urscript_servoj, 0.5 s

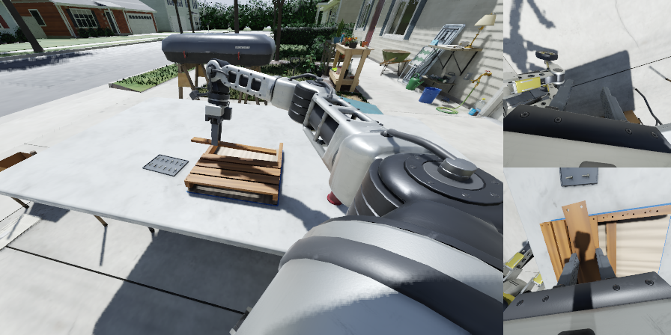R joints 87 50 -79 58 -81 96 -27, 533 -365 126, -4 26 -97, 59 -77 -23, 32. L joints 75 77 -66 125 -88 99 135, 341 309 129, 0 0 -100, 100 -4 0, 52. Torso joints 313. Base. Head -48 40. Camera 97 -63 435, 51 -57 -64, -74 -67 0
servoj([1.5176, 0.8746, -1.3835, 1.0190, -1.4080, 1.6806, -0.4721]) # right
rq_move(180) # right
servoj([1.3027, 1.3378, -1.1577, 2.1815, -1.5303, 1.7287, 2.3644]) # left
rq_move(134) # left
set_torso([0.313])
set_base([0.000, 0.000, 0.0000])
set_head([-0.8384, 0.6993])

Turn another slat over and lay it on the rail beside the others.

servoj([1.4676, 0.8410, -1.4506, 0.9220, -1.5278, 1.6190, -0.4592]) # right
rq_move(203) # right
servoj([1.3034, 1.3348, -1.1587, 2.1814, -1.5322, 1.7342, 2.3676]) # left
set_base([0.000, 0.000, 0.0003])
set_head([-0.8370, 0.6993])
